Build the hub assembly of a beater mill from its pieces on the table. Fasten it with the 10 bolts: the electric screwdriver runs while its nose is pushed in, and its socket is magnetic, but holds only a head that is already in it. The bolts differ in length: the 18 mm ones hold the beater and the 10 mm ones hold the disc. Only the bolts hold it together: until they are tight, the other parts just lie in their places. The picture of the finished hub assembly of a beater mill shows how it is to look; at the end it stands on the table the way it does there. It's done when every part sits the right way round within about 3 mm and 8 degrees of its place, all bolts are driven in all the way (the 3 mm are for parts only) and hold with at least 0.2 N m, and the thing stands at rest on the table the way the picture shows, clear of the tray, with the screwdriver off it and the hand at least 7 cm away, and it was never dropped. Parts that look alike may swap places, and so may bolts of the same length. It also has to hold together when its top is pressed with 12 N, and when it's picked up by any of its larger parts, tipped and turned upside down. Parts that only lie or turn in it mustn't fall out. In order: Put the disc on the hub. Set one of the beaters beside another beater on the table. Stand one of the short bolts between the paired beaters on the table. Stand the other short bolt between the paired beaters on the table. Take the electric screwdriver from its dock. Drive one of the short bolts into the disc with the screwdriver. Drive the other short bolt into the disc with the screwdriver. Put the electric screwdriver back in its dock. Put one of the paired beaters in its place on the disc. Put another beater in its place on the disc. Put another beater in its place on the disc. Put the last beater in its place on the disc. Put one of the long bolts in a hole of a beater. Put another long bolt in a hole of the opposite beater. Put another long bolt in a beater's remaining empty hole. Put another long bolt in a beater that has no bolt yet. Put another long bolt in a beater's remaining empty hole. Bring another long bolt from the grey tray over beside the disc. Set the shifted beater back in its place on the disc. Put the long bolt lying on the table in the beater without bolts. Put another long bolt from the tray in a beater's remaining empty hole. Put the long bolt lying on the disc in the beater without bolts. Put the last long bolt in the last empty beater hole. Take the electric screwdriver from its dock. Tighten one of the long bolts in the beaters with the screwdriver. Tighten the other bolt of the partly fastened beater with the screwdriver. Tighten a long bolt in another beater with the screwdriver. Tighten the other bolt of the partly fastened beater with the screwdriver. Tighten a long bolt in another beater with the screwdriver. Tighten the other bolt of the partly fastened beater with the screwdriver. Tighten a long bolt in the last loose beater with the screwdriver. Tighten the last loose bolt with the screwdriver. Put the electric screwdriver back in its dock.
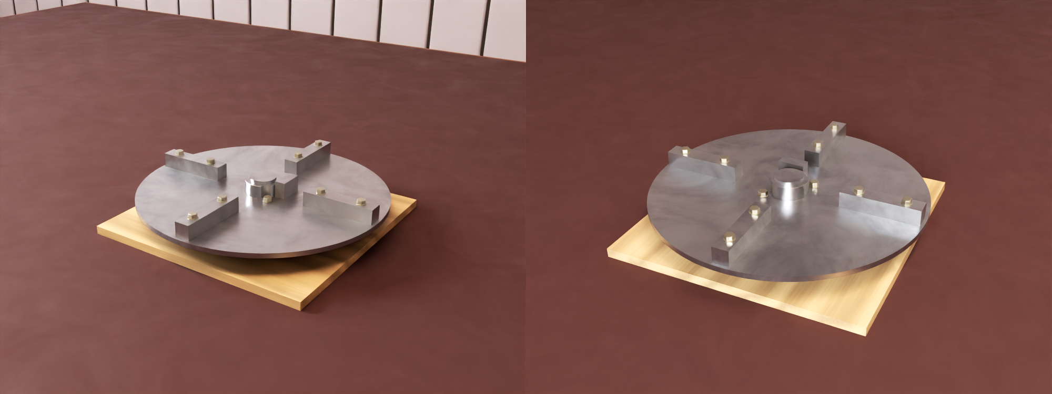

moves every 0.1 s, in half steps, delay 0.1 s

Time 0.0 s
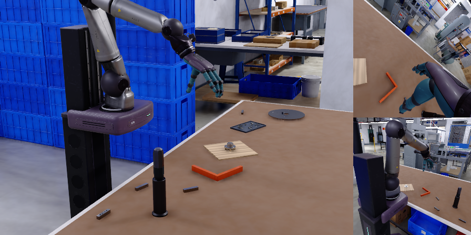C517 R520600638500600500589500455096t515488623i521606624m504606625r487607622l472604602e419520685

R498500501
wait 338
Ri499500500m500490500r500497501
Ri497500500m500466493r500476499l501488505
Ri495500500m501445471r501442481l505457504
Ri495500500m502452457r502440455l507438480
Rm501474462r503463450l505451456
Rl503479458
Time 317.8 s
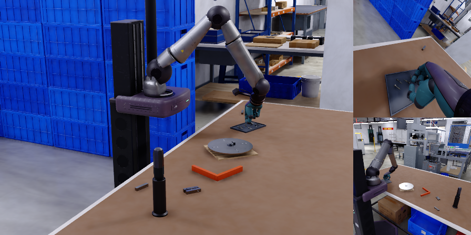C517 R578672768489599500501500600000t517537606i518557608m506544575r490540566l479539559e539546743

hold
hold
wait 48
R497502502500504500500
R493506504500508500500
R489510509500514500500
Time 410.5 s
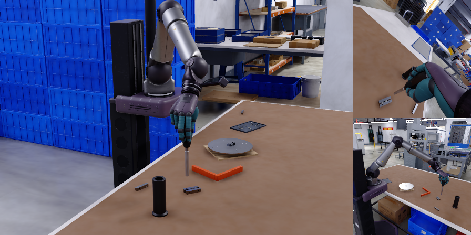C517 R505628595497599490464490407019t515530624i524563624m506567624r490543556l478542551e491538702

R509528518
R506524513
R504518509
R499512506
hold
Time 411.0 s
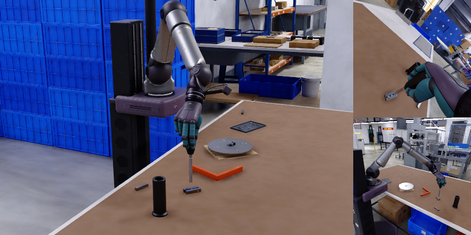C517 R508635599497600491464490407019t515530624i524563624m506567624r490543556l478542551e494539702

R499498503
hold
hold
Rt502528488
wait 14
Rt503528488
hold
hold
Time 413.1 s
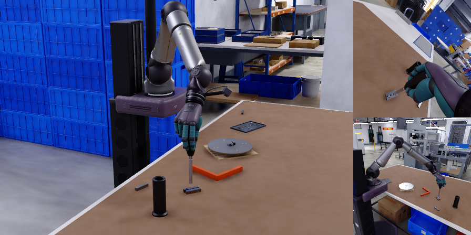C517 R508635599497600491464490407019t515530624i524563624m506567624r490543556l478542551e494539702

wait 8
Rt502528489
hold
hold
hold
hold
hold
Rt501528488
hold
hold
hold
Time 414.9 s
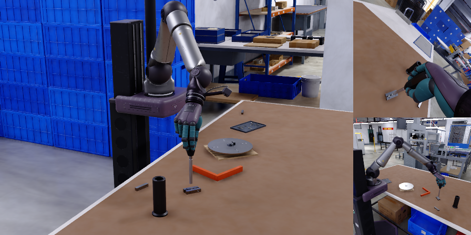C517 R508635599497600491464490407019t516530624i524563624m506567624r490543556l478542551e494539702

hold
hold
hold
hold
hold
hold
hold
hold
hold
hold
hold
hold
Rt502528489
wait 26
R499502503
R502508503
R504512502
R505512504
R502510503
